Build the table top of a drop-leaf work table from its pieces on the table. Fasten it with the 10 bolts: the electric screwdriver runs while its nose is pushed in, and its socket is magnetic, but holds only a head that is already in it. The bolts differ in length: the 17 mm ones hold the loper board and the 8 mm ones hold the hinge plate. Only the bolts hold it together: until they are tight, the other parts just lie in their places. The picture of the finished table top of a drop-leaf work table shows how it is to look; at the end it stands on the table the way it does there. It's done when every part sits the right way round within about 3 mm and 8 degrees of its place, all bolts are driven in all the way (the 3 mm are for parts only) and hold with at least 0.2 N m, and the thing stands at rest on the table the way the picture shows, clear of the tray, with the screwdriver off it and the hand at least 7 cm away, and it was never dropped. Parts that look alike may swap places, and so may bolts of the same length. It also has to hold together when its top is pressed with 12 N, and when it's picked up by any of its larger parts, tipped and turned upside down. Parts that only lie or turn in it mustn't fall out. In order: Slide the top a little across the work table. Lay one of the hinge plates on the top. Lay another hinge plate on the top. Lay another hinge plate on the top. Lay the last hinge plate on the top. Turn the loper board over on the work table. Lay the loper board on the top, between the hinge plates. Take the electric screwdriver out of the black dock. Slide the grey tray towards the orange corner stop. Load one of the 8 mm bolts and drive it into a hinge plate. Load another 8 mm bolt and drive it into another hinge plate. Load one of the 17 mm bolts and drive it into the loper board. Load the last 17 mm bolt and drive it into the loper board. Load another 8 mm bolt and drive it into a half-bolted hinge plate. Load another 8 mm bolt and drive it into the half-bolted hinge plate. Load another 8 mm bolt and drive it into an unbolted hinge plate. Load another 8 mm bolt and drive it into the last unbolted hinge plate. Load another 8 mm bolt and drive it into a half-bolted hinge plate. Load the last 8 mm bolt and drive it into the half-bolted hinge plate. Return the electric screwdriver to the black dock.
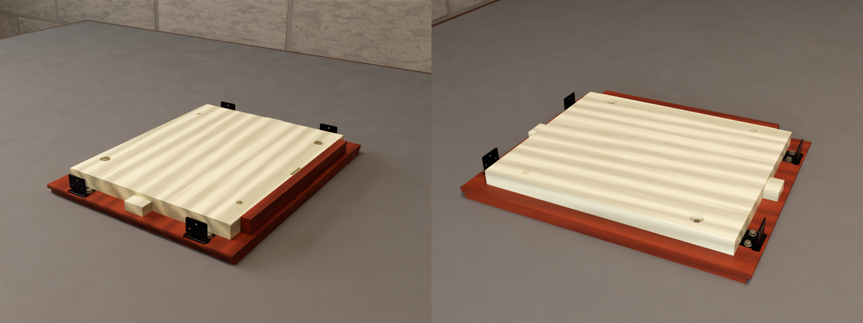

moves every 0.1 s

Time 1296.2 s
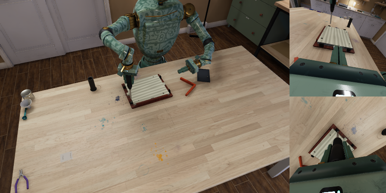C548 R475709465501600501402500521033e438661527 L558731516409525469467500595002e632726600

R509492506
R519486512
R528481518500499500500
R535478522
R538478523500499500500
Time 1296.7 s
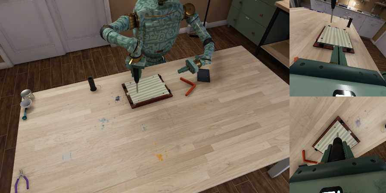C548 R489701473500600500402500520033e440658527 L558731516409525469467500595002e632726600

R539478523500499500500
R539478523500499500500
R539478523500498500500
R539478524
R539478524
